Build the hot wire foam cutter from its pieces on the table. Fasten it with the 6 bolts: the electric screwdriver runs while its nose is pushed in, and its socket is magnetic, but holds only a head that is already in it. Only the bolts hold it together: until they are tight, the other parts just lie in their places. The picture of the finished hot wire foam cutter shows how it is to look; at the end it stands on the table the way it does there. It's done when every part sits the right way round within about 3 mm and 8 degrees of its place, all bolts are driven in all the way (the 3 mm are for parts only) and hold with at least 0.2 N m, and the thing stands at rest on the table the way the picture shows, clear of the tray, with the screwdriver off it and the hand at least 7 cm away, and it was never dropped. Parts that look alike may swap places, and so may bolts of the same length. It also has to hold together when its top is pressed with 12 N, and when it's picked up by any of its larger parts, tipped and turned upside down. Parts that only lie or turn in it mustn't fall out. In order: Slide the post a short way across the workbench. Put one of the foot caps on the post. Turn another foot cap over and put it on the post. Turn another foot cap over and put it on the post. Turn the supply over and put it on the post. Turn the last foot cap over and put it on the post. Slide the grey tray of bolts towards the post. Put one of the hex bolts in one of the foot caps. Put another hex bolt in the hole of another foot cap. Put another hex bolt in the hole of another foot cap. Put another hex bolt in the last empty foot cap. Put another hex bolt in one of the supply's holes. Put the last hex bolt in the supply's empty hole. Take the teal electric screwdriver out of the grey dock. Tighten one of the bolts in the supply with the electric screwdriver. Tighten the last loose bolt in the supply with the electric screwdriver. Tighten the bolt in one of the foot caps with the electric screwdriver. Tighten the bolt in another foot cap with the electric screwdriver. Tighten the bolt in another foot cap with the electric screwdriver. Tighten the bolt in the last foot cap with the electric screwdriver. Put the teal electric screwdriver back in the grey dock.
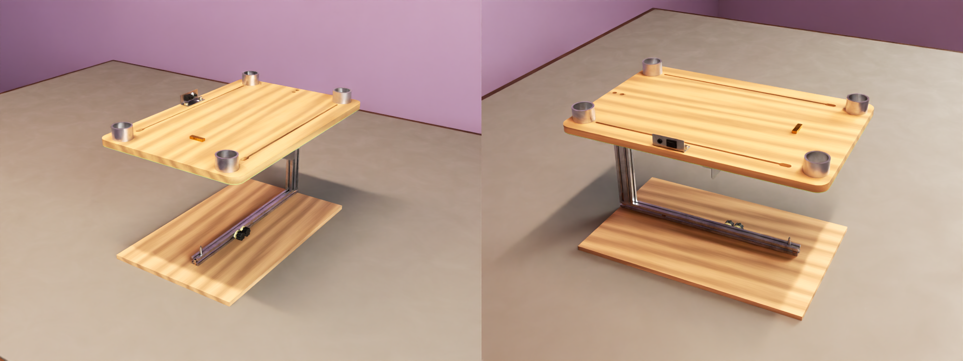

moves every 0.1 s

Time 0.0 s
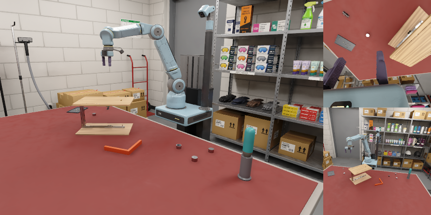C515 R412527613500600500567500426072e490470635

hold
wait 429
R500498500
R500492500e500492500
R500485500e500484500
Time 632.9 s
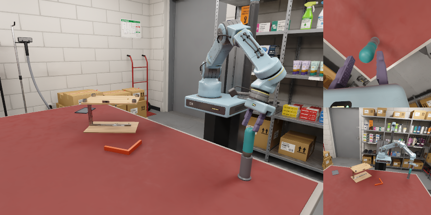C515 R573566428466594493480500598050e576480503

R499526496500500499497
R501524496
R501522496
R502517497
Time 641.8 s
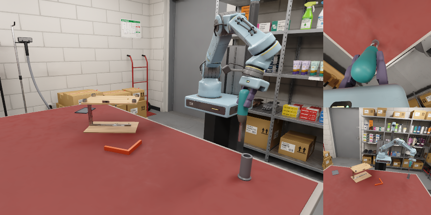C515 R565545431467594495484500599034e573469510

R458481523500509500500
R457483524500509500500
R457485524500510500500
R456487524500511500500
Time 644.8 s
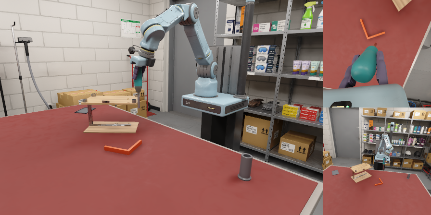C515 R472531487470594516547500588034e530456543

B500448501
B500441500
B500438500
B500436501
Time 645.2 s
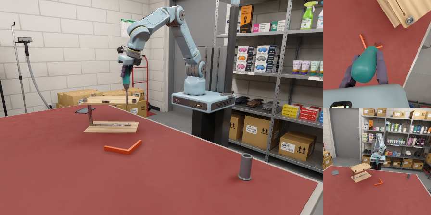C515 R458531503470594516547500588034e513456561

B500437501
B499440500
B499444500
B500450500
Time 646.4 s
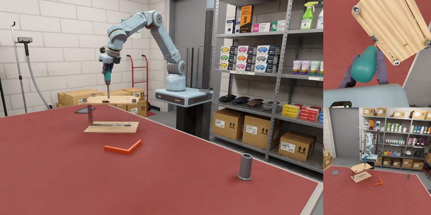C515 R428531536470594516547500588034e485456593

hold
hold
hold
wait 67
R502500501499500501500
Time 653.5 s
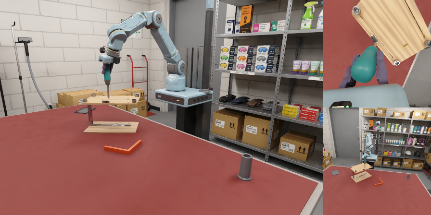C515 R428531537470594516547500588034e485456593

R505501502498500504500
R509501505497500507500
R514503507496500510500
R516504509495500511500
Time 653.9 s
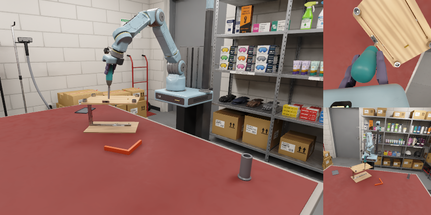C515 R430532538463592513547506588034e490451595

R515504509494500512500
R514504509494500512500
R514505508495500510500
R512506507496500508500
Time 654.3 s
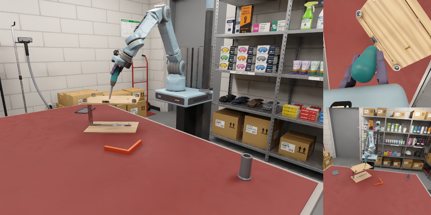C515 R437535542446584505544523587034e500446597

R506507503498500505500
R501505500
hold
hold
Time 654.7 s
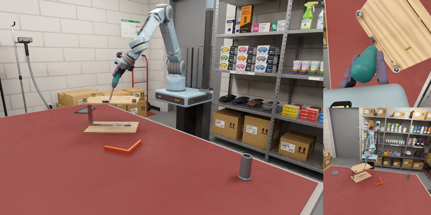C515 R439537543443582504543526587034e502446597

hold
R500500500
hold
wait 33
R500500500
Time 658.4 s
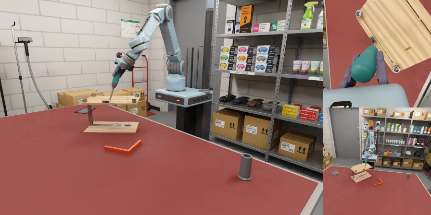C515 R439537543443582504543526587034e502446596

R499501499
R499501499500500499500
hold
hold
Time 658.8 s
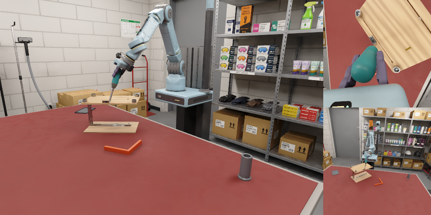C515 R438538543444582504543525587034e501446596

R500499500
hold
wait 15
R500501500
R499502499
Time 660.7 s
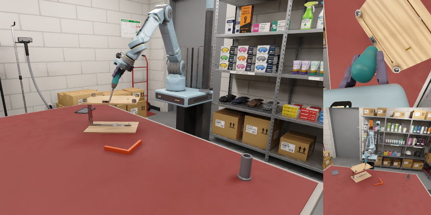C515 R438538543444582504543525587034e501447596

R499502499
hold
hold
hold
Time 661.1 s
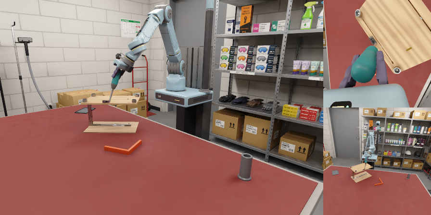C515 R438539542443582504543525587034e501447595

R501499500
hold
hold
hold
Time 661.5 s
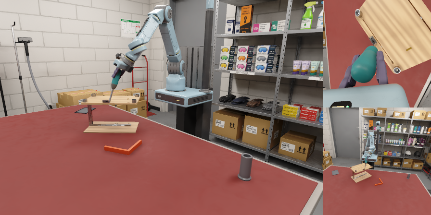C515 R438539542443582504543525587034e501447595

hold
hold
R500499500500500499500
hold
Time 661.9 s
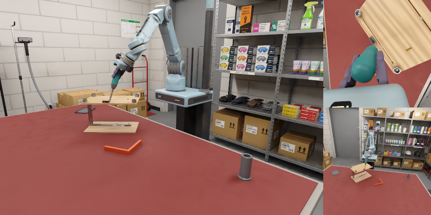C515 R438539542444582504543525587034e501447595

hold
hold
hold
hold
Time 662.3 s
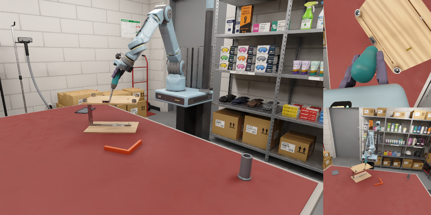C515 R438539542444583504543525587034e501447595

hold
hold
hold
hold
hold
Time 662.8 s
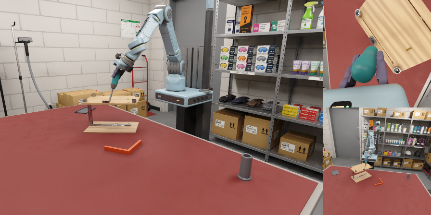C515 R438539542444583504543525587034e501447595

hold
hold
hold
hold
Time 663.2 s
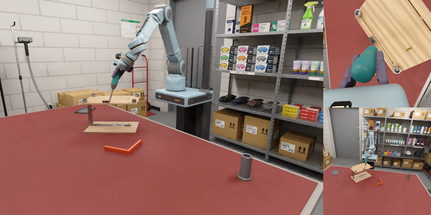C515 R438539542444583504543525587034e501447595

hold
hold
hold
hold
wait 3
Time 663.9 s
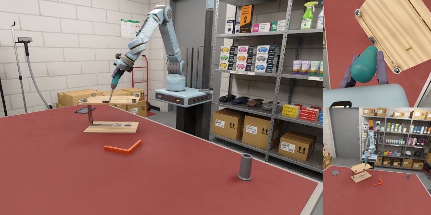C515 R438539542444583504543525587034e501447595

hold
hold
hold
hold
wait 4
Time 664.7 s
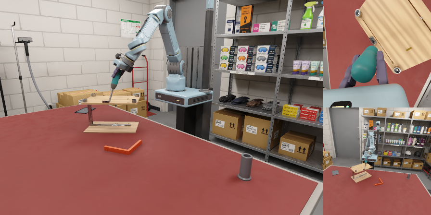C515 R438539542444583504543525587034e501447595

hold
hold
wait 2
R500499500500500499500
R497498498501500497500
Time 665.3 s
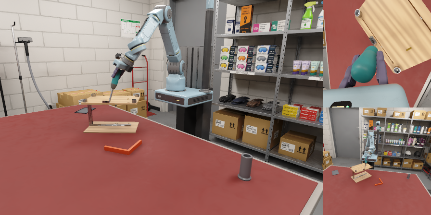C515 R437539542445583505544525587034e500447596

R494496496503500494500
R492496495504500492500
R491496495503500491500
R490496496503500491500
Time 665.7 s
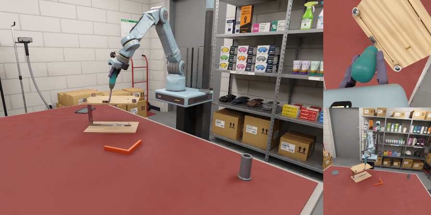C515 R434537540455589509546514587034e494449595

R490497496504499492500
R490497495504500492500
R490497495504500492500
R490498495503500492500
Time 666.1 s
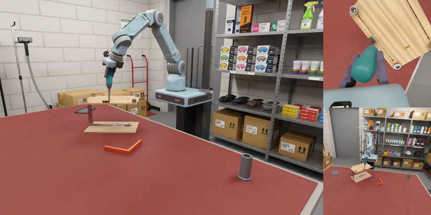C515 R429536538466593515547503588034e488454593

R492498496502500494500
R496498498501500497500
hold
R500499500
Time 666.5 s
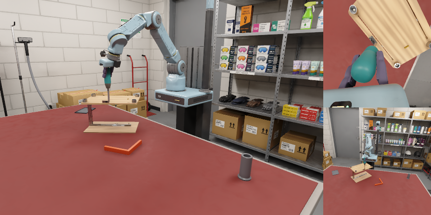C515 R428536537470594516547500588034e484457592

hold
hold
hold
hold
hold
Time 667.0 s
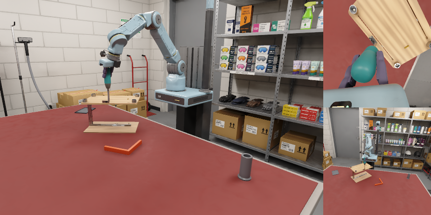C515 R428536537470594516547500588034e484457592

hold
hold
hold
hold
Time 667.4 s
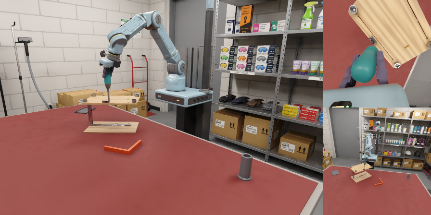C515 R428536537470594516547500588034e484457592

hold
hold
hold
hold
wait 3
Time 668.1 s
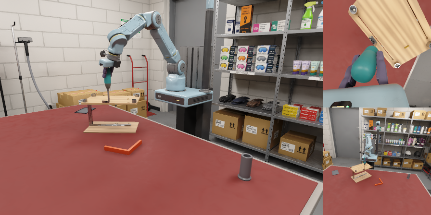C515 R428536537470594516547500588034e484457592

hold
hold
hold
hold
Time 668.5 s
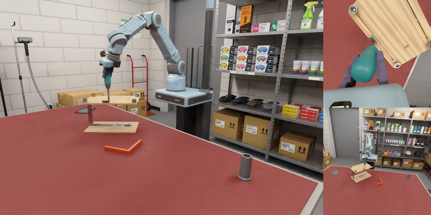C515 R428536537470594516547500588034e484457592

hold
hold
hold
hold
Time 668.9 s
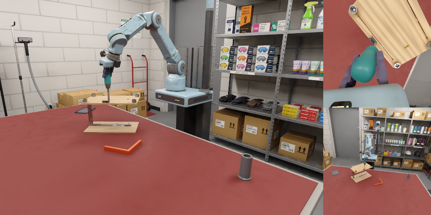C515 R428536537470594516547500588034e484457592

hold
hold
hold
hold
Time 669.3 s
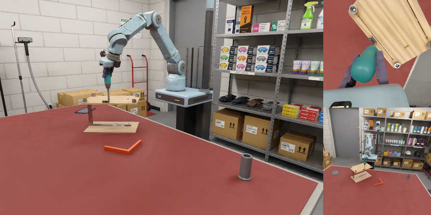C515 R428536537470594516547500588034e484457592

R500500500
R500503501
R500505501
R500506500
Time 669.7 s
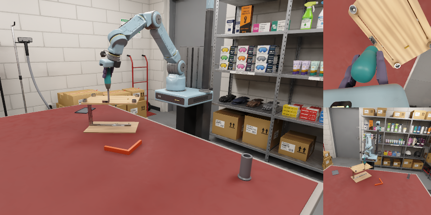C515 R428536538470594516547500588034e484456592

R500505500
hold
R500504500
R500505499
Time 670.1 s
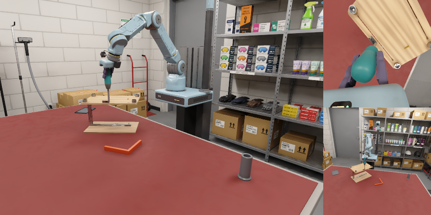C515 R428537538470594516547500588034e484457592

R500505500
R500505500500500500500
hold
hold
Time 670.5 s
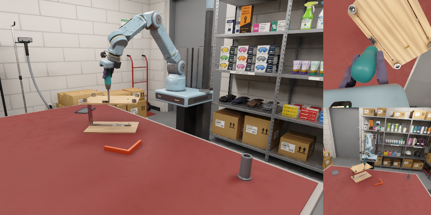C515 R428537538470594516547500588034e484457592

R500505500
hold
hold
R499505500
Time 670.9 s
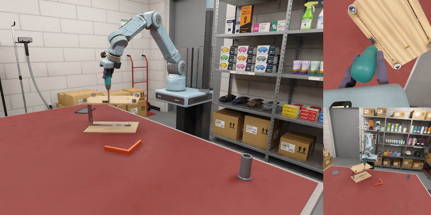C515 R428537538469594516547500588034e484457592

hold
hold
R500505500
hold
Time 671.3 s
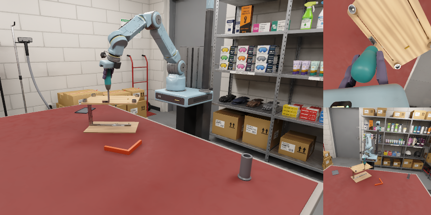C515 R428538538470594516547500588034e484457592

R500505500
hold
hold
R499506500
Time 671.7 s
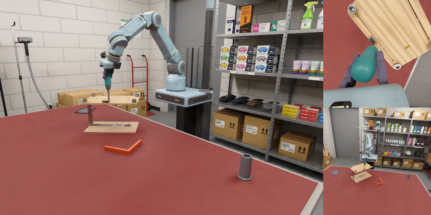C515 R428538538469594516547500588034e484457592

hold
hold
R500505500
hold
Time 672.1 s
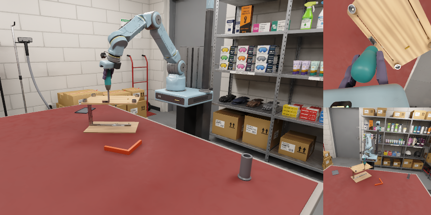C515 R428538538470594516547500588034e484457592

hold
hold
R500505500
hold
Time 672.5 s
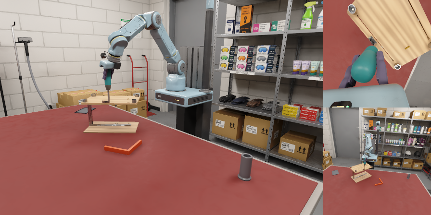C515 R428538538469594516547500588034e484457592

hold
R499505500
hold
R500506500
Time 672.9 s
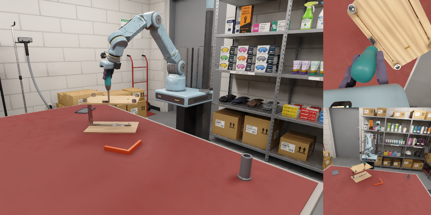C515 R428538538470594516547500588034e484457592

hold
R500505500
hold
hold
